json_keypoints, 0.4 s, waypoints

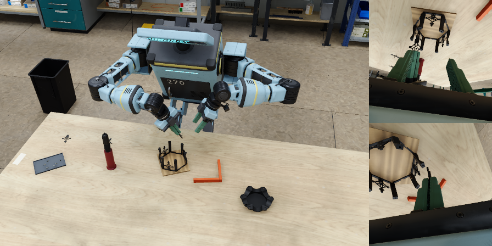R 435 35 926, -19 42 -89, -79 48 39, 2. L 438 130 985, 18 -50 -85, 94 34 -1, 60. Base. Camera 1743 414 2098, -75 -20 -64, -23 97 -3
{"right": {"points": [457.3, -15.4, 1032.7, 443.5, 29.9, 921.8, 426.3, 40.3, 930.4]}, "left": {"points": [416.7, 190.8, 1086.5, 475.7, 144.3, 984.6, 400.2, 116.7, 985.2]}, "base": [0.0, 0.0, 0.000]}

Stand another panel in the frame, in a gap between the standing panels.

{"right": {"points": [432.3, 10.1, 1029.4, 432.0, 24.3, 909.9, 412.7, 28.7, 912.1]}, "left": {"points": [416.6, 190.8, 1086.5, 475.7, 144.4, 984.7, 400.2, 116.7, 985.2]}, "base": [0.0, 0.2, 0.000]}
